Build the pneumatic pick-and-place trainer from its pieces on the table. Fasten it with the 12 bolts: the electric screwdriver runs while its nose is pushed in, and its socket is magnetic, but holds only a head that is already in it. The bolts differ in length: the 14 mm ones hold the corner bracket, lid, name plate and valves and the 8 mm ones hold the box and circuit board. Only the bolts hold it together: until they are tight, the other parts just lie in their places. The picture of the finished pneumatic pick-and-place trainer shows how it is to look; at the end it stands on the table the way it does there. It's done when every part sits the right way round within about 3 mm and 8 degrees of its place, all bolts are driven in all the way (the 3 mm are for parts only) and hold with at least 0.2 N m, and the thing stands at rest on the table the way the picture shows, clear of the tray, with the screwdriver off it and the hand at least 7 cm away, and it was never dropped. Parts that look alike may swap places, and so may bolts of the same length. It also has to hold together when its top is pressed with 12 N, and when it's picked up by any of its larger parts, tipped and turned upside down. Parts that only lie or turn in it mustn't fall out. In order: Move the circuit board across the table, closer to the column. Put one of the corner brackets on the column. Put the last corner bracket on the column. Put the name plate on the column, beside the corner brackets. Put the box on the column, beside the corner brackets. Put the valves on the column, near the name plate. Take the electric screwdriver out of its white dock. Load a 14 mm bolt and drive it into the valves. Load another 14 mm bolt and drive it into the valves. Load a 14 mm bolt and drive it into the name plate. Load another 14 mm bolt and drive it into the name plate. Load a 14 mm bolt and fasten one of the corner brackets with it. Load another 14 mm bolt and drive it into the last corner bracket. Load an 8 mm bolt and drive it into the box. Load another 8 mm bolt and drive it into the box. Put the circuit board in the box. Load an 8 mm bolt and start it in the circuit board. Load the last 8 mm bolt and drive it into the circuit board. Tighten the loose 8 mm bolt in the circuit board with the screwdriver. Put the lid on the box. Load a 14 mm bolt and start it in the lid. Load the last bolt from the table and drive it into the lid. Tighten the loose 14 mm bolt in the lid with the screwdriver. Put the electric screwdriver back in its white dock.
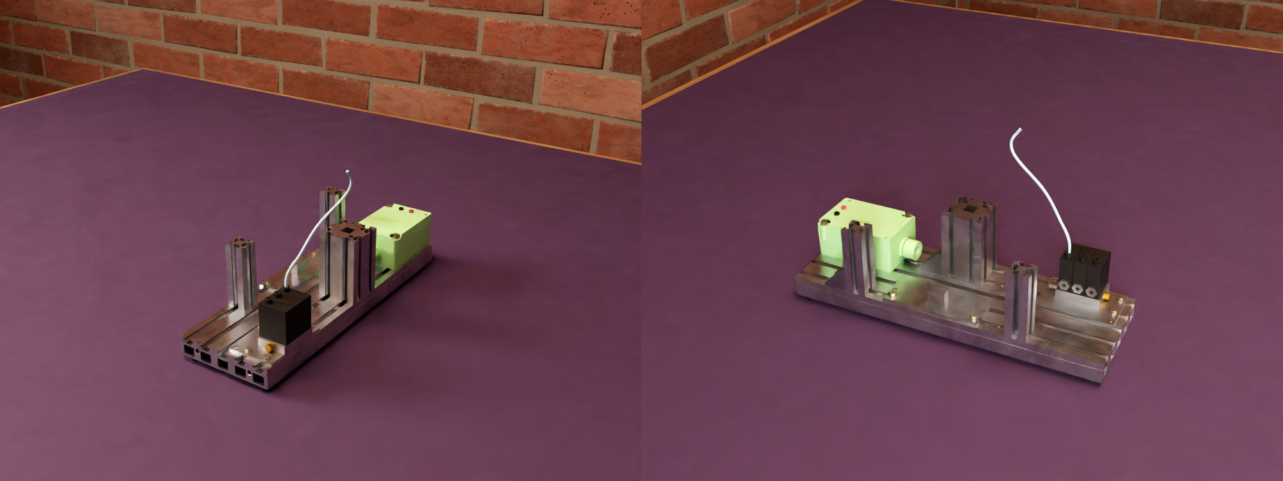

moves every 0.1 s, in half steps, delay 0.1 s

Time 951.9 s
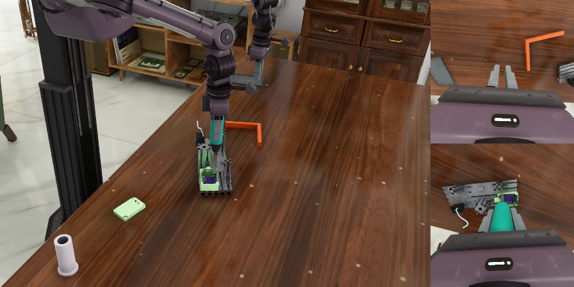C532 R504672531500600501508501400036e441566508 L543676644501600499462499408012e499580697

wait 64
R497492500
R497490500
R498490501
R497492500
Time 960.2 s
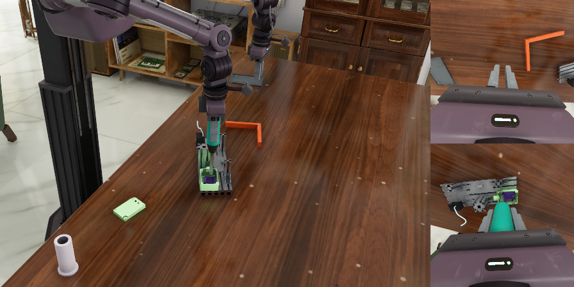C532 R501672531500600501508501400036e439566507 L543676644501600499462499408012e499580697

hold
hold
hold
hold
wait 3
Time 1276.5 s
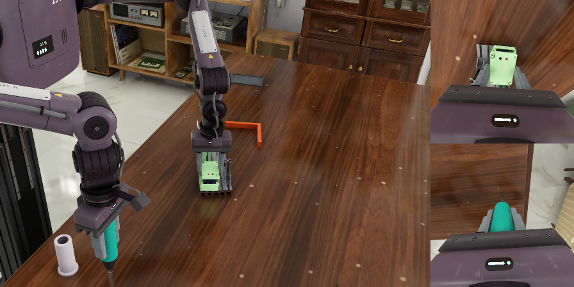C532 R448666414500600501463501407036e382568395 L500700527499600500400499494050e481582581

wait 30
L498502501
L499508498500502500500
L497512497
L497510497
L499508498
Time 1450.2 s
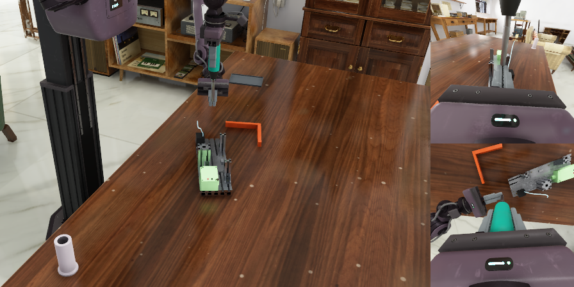C532 R501645599501600501486501401036e456550543 L501681598497511401400501503001e483611712

R496502498500460500500
R496502498500458500500e499486514
R497498500500458500500
R497498500497458500500
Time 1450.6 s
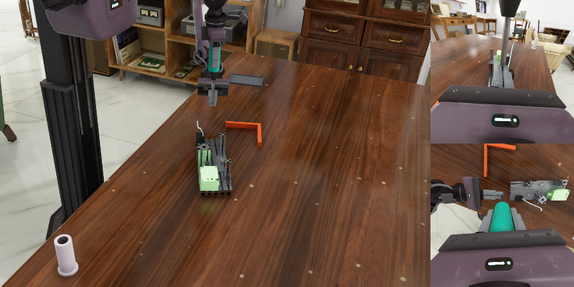C532 R501645599500600501518501402036e456547544 L501681598497510401400501503001e483611712

R494500500500458500500
R496498498500460500500
R496498498500458500500
R496500498500460500500
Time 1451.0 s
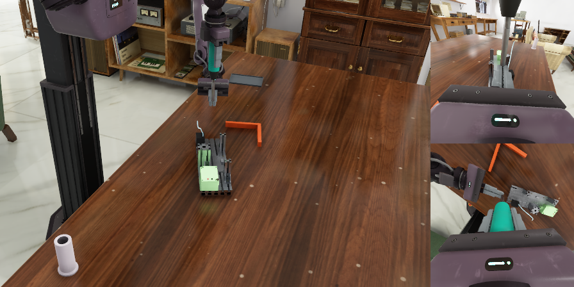C532 R501645599500600501549501413036e455544546 L501681598497510401400501503001e483611712

R497500500500482500500
R497498500500508500500
R497498500500514500500
hold
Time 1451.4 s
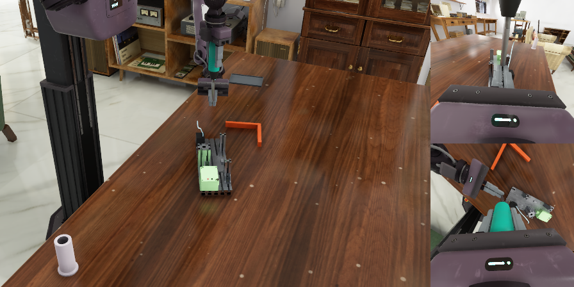C532 R501645599500600501556501417036e455543547 L501681598497510401400501503001e483611712

hold
hold
L497496500
hold
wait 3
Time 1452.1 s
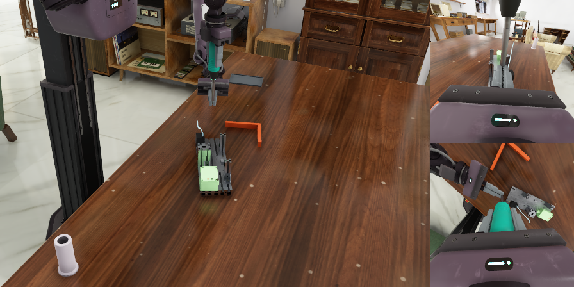C532 R501645599500600501555501416036e455543547 L501681598497510401400501503001e483610712

hold
hold
hold
hold
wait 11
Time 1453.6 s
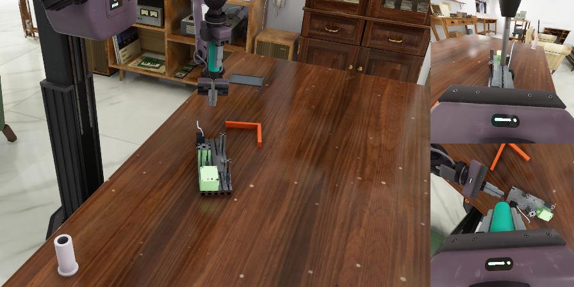C532 R501645599500600501555501416036e455543547 L501681598497510401400501503001e483610712

hold
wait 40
L497494497
hold
L497494500
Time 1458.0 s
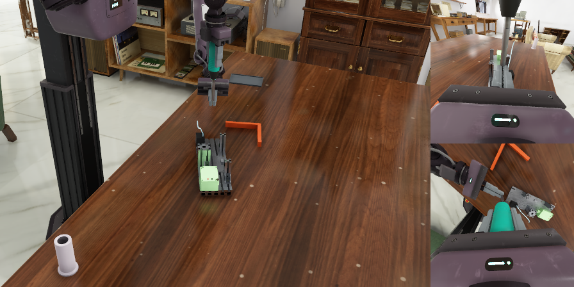C532 R501645599500600501554501416036e455543547 L501681598497510401400501503001e483610712

L497496500500500500514
L499496498500500500511
hold
hold
R499500498
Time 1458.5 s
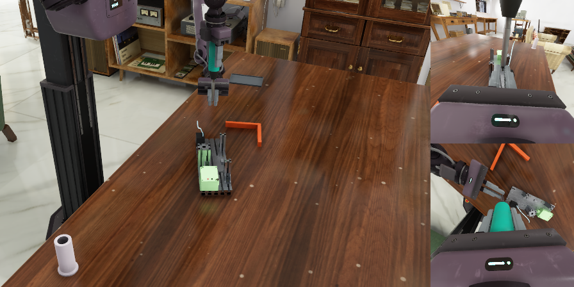C532 R501645599500600501555501416036e455543547 L501680598497511401400501503013e484610712

hold
L496496498
hold
L497502503
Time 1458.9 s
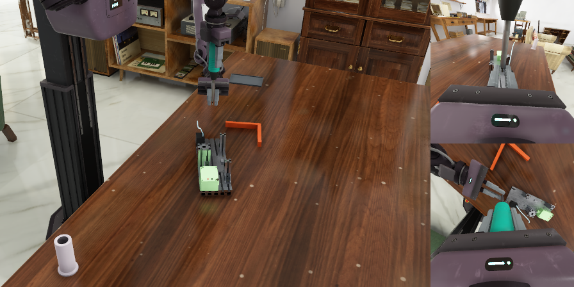C532 R501646599500600501555501416036e455544547 L501680598497510401400501503012e484610712

L496508511
R496496495500502500500 L495510522503500500500
R497496487500504500500 L503506534507498505500
R494498471500506500500 L515500542516496513500
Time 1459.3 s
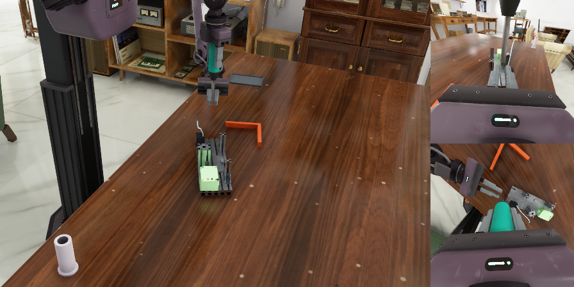C532 R501646599500600501554501416036e455544547 L501682602497512401400500503012e483610713

R490502443500512500500 L532498546532494525500
R488504418500516500500 L543496544546490535500
R487506405500518500500 L549494542551486538500
R486506404500520500500e470500441 L552494542554482538500
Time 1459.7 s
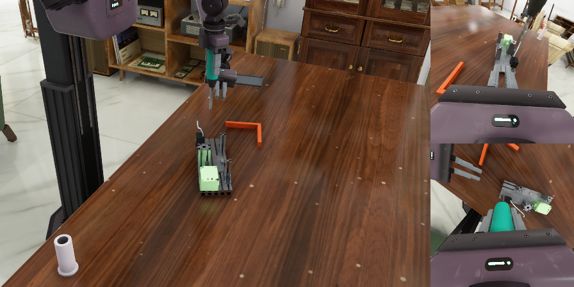C532 R500647585500600501545501411036e452544537 L509682612498537407402479493012e481599720

R483506404500522500500 L555492545554478535500e510454502
R486506404500522500500 L554492548554474533500
R485508402500522500500 L554494548554470530500
R484508401500520500500 L552494548556468528500
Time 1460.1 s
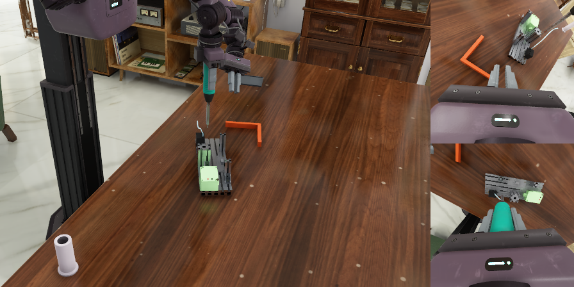C532 R497649563500600501530501405036e444544523 L522680622499570429415463464012e482588722

R487506398499520498500e460526444 L552490548555464524500
R488510403498520501500e465540443 L552488548554462520500e549478447
R488518413498520501500 L553488549556460516500
R491526428500516500500e483534467 L553486547554460511500
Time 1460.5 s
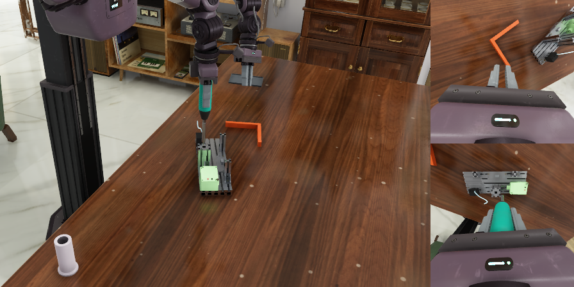C532 R494652541500600501514501401036e435550510 L534678634500593463437471428012e490584715

R492538457500508500500e495542475 L544490542546464508500
R494542481 L534492534537470503500
R496534495499502498500e509532495 L522494523527480501500
R497520503 L510496515516488500500
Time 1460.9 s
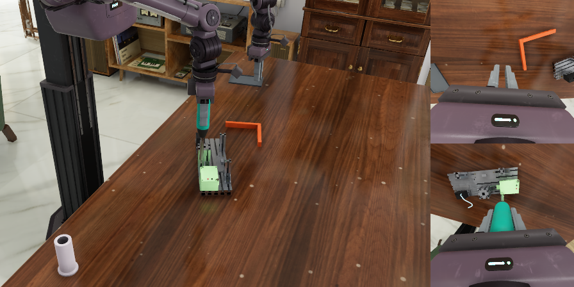C532 R494661533500600501509501400036e433557504 L543676642501600494459495409012e499580701

R495508504 L504496507507494499500
hold
hold
R497496500
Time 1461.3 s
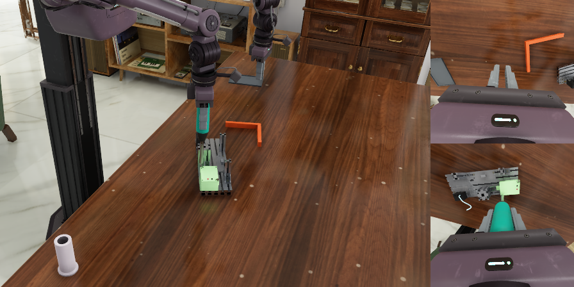C532 R493664533500600500508500400036e433560504 L545676644501600499462499407012e501579697

hold
hold
hold
hold
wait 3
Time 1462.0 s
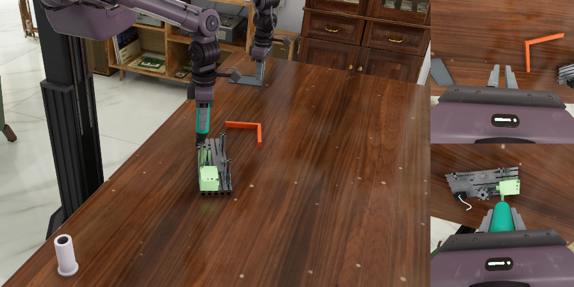C532 R493664533500600500508500400036e433560504 L545676643501600499462499407012e501579697

hold
hold
hold
hold
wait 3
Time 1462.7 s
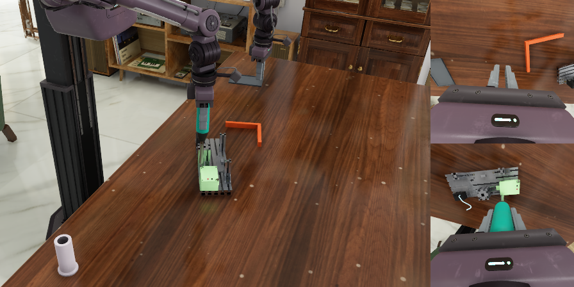C532 R493664533500600501508500400036e433560504 L545676643501600499462499407012e501579697

hold
hold
hold
hold
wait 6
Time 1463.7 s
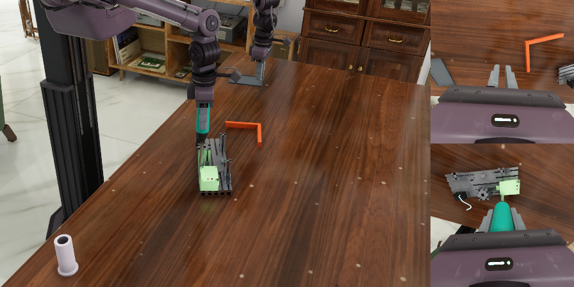C532 R493664533500600501508501400036e433560504 L545676643501600499462499407012e501579697

hold
hold
hold
hold
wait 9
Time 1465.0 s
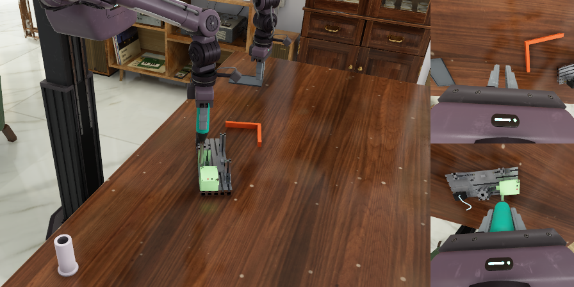C532 R493664533500600501508501400036e433560504 L545676643501600499462499407012e501579697

hold
hold
hold
hold
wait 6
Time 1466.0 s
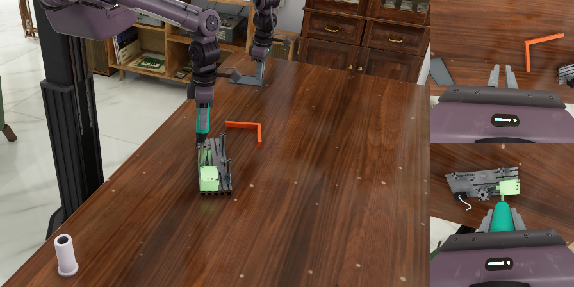C532 R493664533500600501508501400036e433560504 L545676643501600499462499407012e501579697

hold
hold
hold
hold
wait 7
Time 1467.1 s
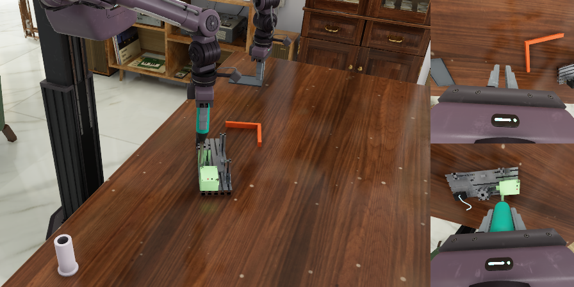C532 R493664533500600501508501400036e433560504 L545676643501600499462499407012e501579697

hold
hold
hold
hold
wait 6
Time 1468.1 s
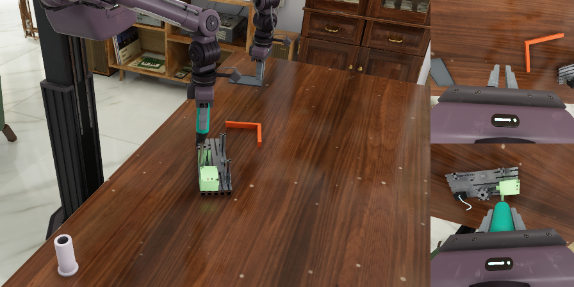C532 R493664533500600501508501400036e433560504 L545676643501600499462499407012e501579697

hold
hold
hold
hold
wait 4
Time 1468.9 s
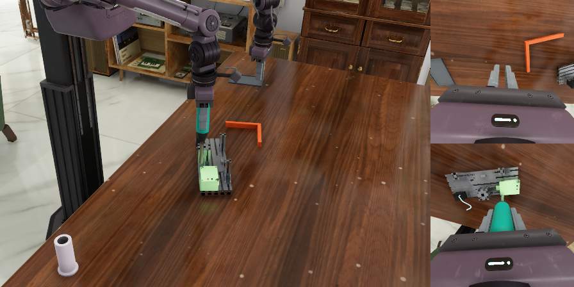C532 R493664533500600501508501400036e433560504 L545676643501600499462499407012e501579697

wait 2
R498498501
R498500501
hold
R496500501
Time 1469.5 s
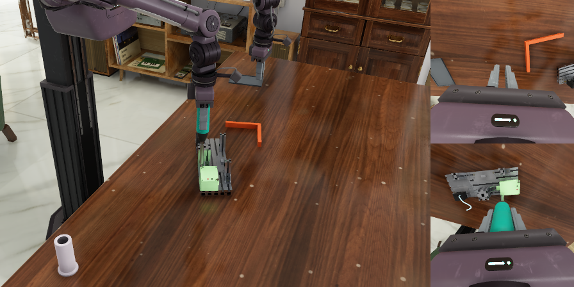C532 R493664533500600501508501400036e433560504 L545676643501600499462499407012e501579697

hold
hold
hold
hold
hold
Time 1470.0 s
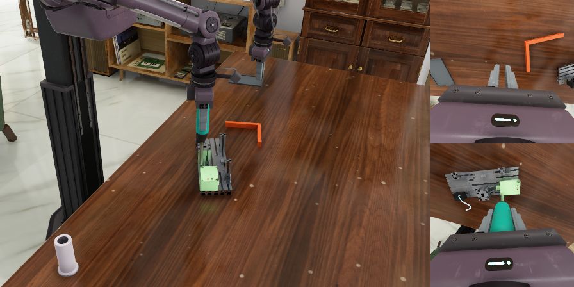C532 R493664533500600501508501400036e433560504 L545676643501600499462499407012e501579697

hold
hold
hold
hold
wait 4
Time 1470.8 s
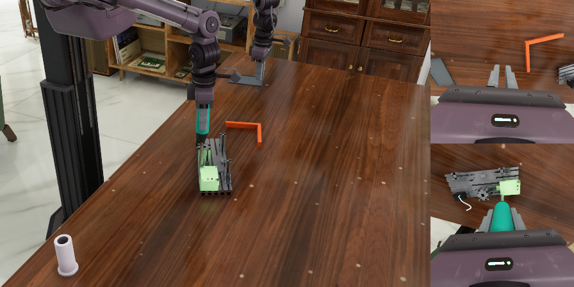C532 R493664533500600501508501400036e433560504 L545676643501600499462499407012e501579697

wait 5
R500498500
R500500500
R497502500
R497502500
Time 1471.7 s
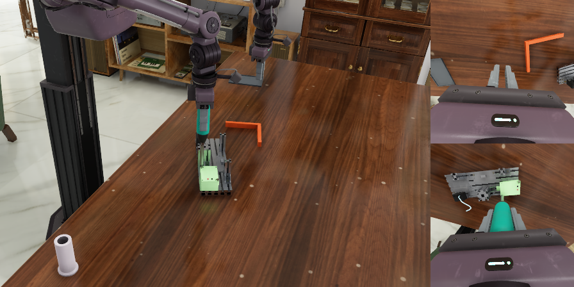C532 R494665533500600501508501400036e433561504 L545676643501600499462499407012e501579697

R497502500
hold
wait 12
R496498501
R497502503
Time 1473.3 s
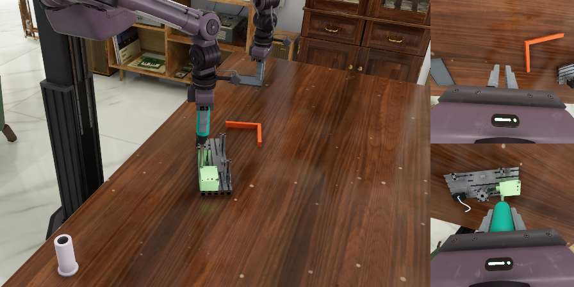C532 R494666533500600500508500400036e434561504 L545676643501600499462499407012e501579697

R498504501
R498504501
hold
R497498500
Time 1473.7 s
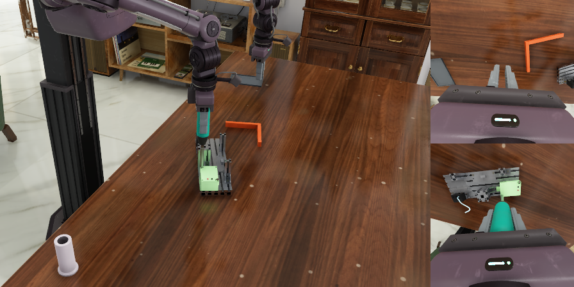C532 R494667533500600500508500400036e434562504 L545676643501600499462499407012e501579697

hold
hold
hold
hold
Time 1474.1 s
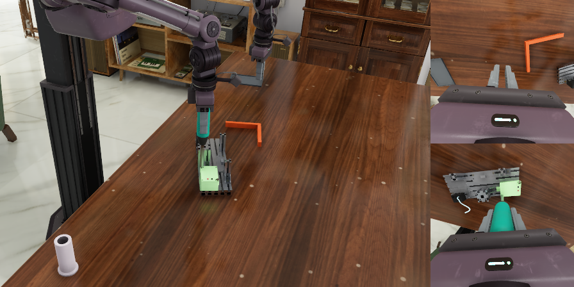C532 R494667533500600500508500400036e434562504 L545676643501600499462499407012e501579697

hold
hold
hold
hold
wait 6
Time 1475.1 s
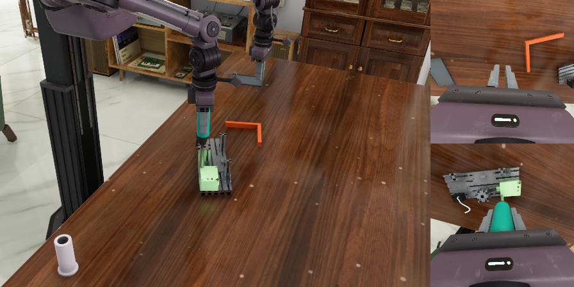C532 R494667533500600500508500400036e434562504 L545676643501600499462499407012e501579697

R497500500
R497502500
hold
R497504500
hold
R497504500
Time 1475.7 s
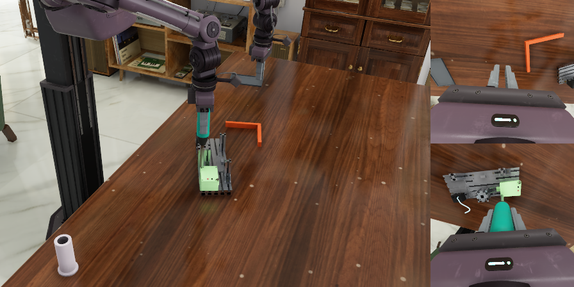C532 R494667533500600500508500400036e434562504 L545676643501600499462499407012e501579697

R496504501
hold
R494504500
R496506498
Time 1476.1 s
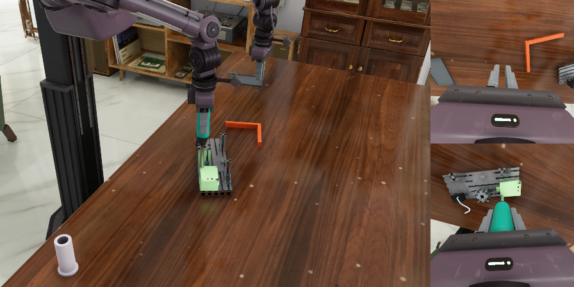C532 R494668534500600500508500400036e435562504 L545676643501600499462499407012e501579697

hold
R497506500
hold
R496506498
